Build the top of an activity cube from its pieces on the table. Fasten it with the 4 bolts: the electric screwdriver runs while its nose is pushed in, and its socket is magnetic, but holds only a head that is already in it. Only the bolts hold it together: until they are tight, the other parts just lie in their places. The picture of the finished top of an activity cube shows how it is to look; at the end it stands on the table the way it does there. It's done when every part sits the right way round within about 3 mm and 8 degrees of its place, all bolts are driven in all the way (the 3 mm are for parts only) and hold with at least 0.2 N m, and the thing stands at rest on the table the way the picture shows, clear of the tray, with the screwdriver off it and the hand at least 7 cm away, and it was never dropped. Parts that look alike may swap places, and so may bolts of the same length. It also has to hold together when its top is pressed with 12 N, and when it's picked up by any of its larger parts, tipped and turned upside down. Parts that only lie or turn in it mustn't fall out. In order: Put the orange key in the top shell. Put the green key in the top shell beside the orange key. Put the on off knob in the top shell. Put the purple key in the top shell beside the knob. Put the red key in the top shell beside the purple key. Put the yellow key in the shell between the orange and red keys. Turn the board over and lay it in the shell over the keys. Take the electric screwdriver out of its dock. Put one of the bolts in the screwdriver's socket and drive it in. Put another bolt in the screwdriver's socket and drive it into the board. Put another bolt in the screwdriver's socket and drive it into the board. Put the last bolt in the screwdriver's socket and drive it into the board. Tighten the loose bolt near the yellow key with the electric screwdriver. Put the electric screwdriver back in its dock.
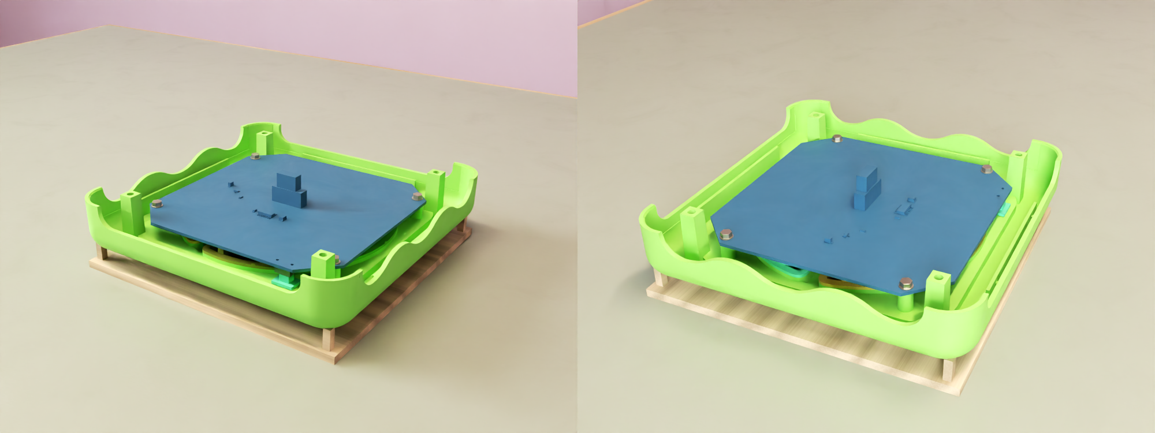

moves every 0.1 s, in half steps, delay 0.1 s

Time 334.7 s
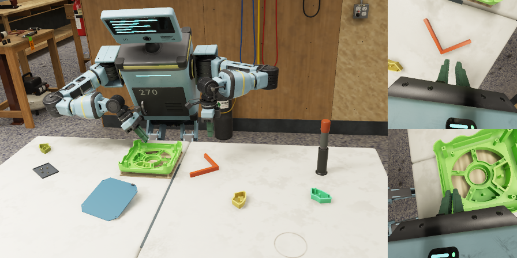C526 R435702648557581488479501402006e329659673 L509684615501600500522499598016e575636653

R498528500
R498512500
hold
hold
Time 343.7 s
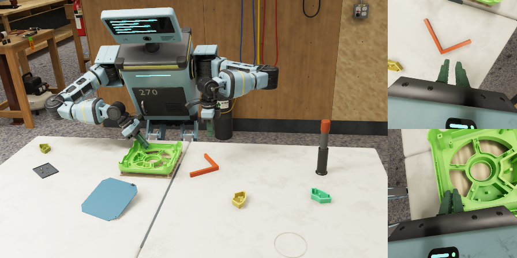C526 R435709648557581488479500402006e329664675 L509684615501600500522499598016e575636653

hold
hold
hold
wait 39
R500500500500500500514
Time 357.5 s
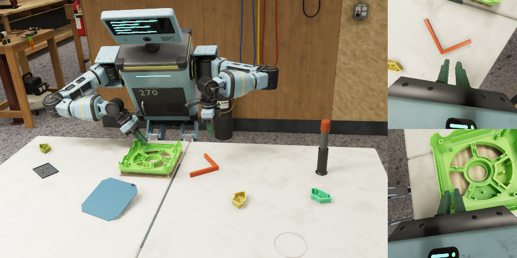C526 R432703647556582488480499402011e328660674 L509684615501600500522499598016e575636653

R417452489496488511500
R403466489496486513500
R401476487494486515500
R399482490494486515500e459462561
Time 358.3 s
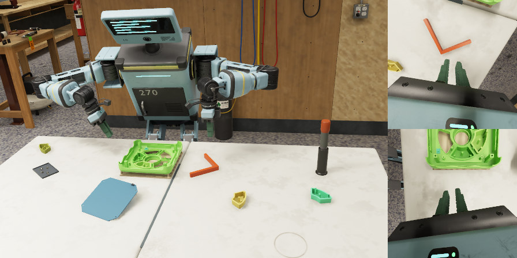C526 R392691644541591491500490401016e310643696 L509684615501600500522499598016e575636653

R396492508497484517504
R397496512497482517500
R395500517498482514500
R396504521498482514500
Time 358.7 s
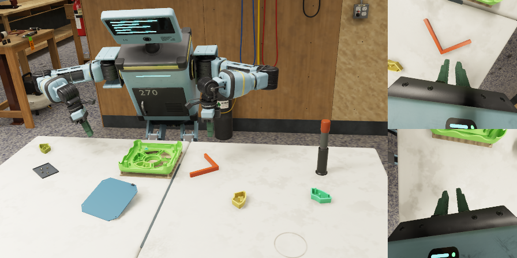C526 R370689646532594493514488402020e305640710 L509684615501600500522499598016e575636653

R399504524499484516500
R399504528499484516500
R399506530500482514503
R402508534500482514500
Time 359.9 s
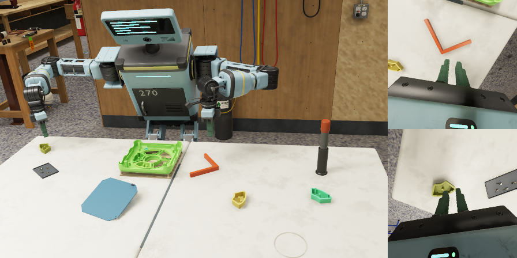C526 R308699670503600499552498415018e306632746 L509684615501600501522499598016e575636653

R469550519
R485544510500498502500
R494528503
R500514500
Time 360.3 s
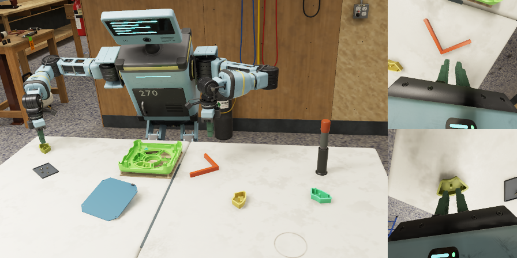C526 R301709674500600499556499417018e306632748 L509684615501600500522499598016e575636653

hold
hold
hold
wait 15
R502512502
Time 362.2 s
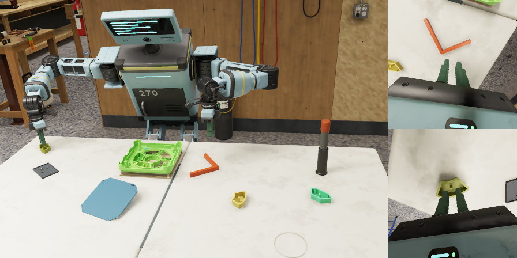C526 R301710674500600499555499417018e306632748 L509684615501600500522499598016e575636653

R503528504502498500500
R503536504
R500534502
R498522502
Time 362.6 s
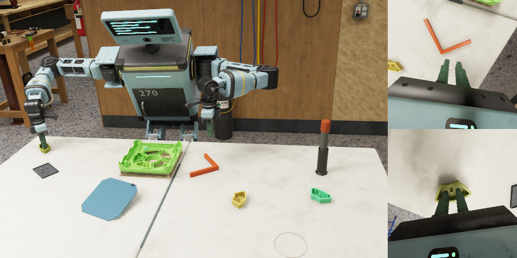C526 R302716675501600500556500417018e306632746 L509684615501600500522499598016e575636653

hold
R500500500
R500500500500500502483
hold
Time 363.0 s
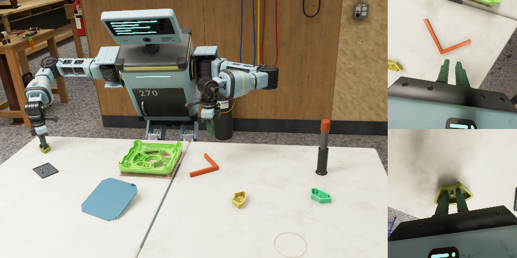C526 R302718675500600500556500417018e306633746 L509683615501600500522499598016e575636653

R500500500500500500500
hold
R500500500
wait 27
R500488500
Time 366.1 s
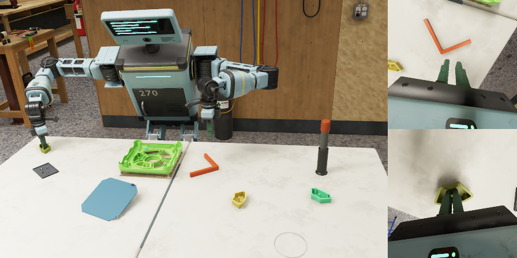C526 R302718675500600500556500417005e306633746 L509684615501600500522499598016e575636653

R500474500e502502512
R504460497500502500500
R509452493500504500500
R527452480500512500500
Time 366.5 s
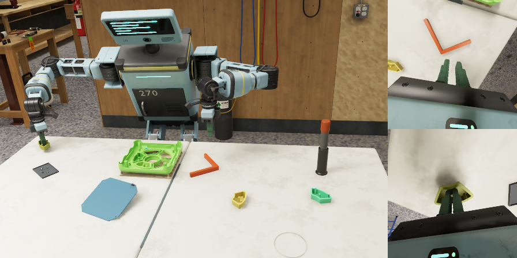C526 R302711675500600500555500417005e306633747 L509683615501600500522499598016e575636653

R547456464500522500500
R562466456500530500500
R571474452500534500500
R577478451500534500500
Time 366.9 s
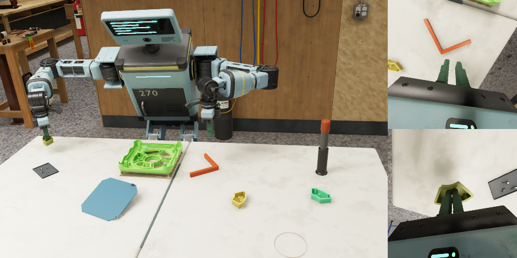C526 R313703667500600500540500408005e305634744 L509684615501600500522499598016e575636653

R580482455500536500500
R581484459500536500500
R581486461500538498500e498510436
R581488461500538498500
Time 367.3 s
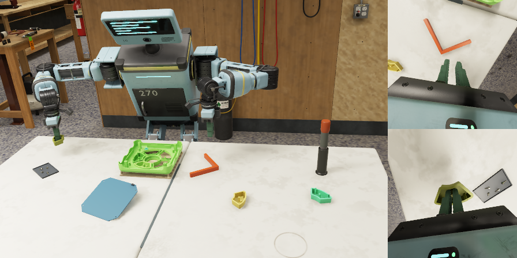C526 R330699657500600500514500401005e304637731 L509684615501600500522499598016e575636653

R581490463500538500500
R584492466500536500500e507510426
R584490466498536500500
R584490468498538500500
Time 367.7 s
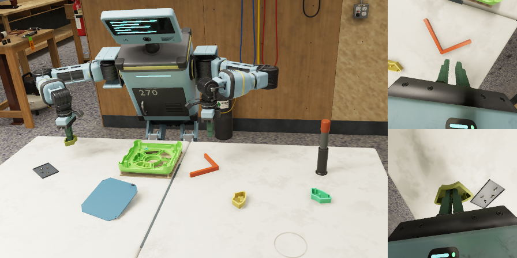C526 R348697650500600500487500401005e304639715 L509684615501600501522499598016e575635653

R585492472500538498500
R587494476500538498500
R588494480500538500500
R586494482500538500500
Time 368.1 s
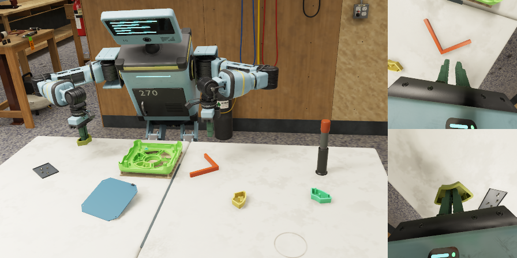C526 R367695644501600500459500409005e309642699 L509683615501600500522499598016e575636653

R586496482500538500500e540504423
R588500482500538500500
R591500484500538500500
R591500488500538498500
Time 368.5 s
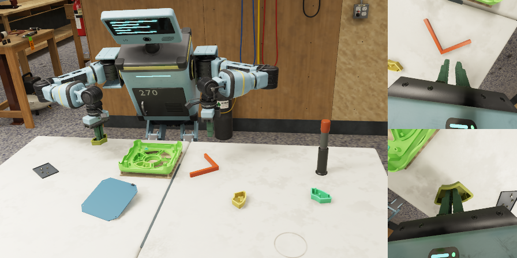C526 R386694640500600500435500424005e318643681 L509684615501600500522499598016e575635653

R590498492498538498500
R588498494498538500500
R588498494500536500500e567502439
R588502496500536500500
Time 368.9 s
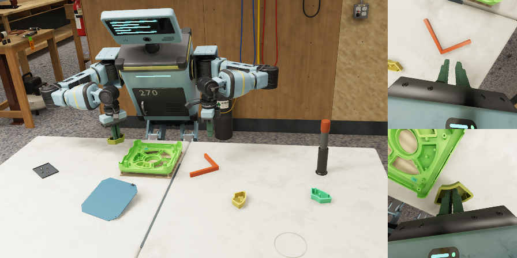C526 R405694638500600500417500445005e331646666 L509684615501600500522499598016e575635653

R589504498500538500500
R590508504500536500500
R590512508498536498500
R584518509498534498500
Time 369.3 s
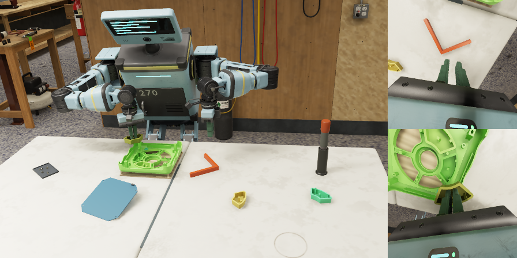C526 R425695638500600500405500469005e347647655 L509683615501600500522499598016e575636653

R576524508500530500500
R558534507500522500500
R537540504500514500500
R519538503
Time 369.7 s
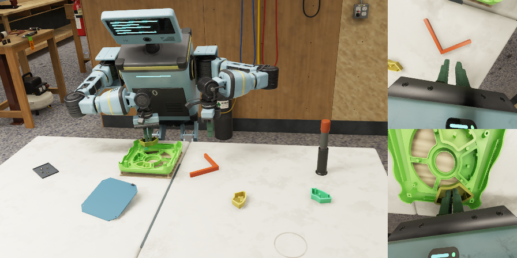C526 R439702640500600500401500488005e362652649 L509684615501600500522499598016e575636653

R504530501
R498518500
hold
R500500500
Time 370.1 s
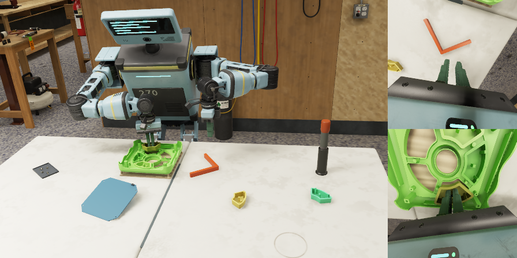C526 R440707640500600500401500490005e364656650 L509684615501600500522499598016e575636653

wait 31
R500502500
R500506500
R500510498
R500512498
R500510500
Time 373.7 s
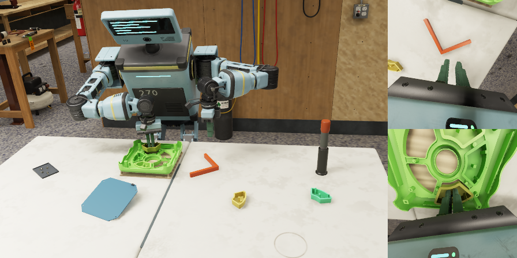C526 R440708640500600500401500490005e364656650 L509684615501600500522499598016e575636653

R500510500
R500510500
R500510500
R500510500
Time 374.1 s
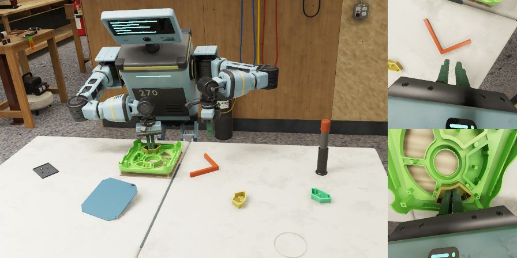C526 R440710640500600500401500490005e364657650 L509684615501600500522499598016e575636653

R500510500500502500500
R500510500
R500510500e500498500
R500510500
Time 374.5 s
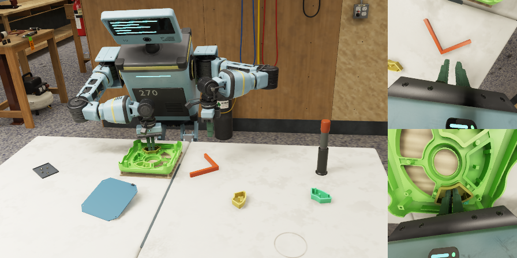C526 R440712640500600500400500491005e364659650 L509684615501600500522499598016e575636653

R500508500
R500510500
R500510500
R500508500
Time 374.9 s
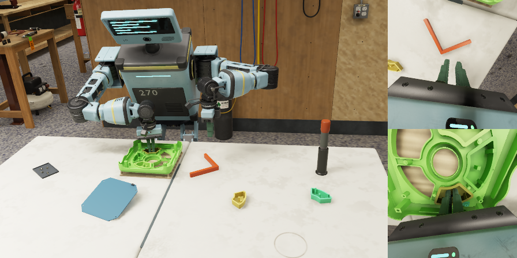C526 R440715640500600500400500491005e364659651 L509684615501600500522499598016e575635653

hold
hold
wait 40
R500502500500500500514
R500502500500500500511
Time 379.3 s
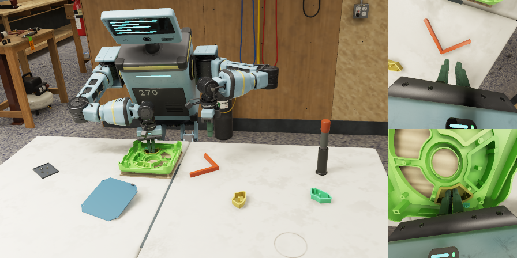C526 R440715640500600500400500491005e364659651 L509683615501600500522499598016e575635653

hold
hold
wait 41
R500492500
R498478500
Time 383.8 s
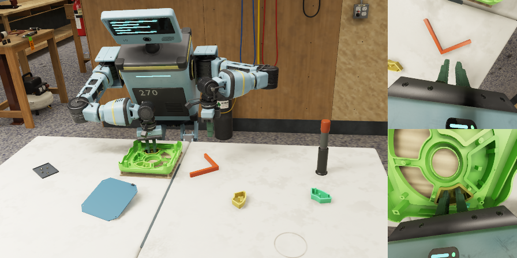C526 R440715640500600500400500491016e364659651 L509684615501600500522499598016e575635653

R500456498
R500436498
R502422500
R502418500
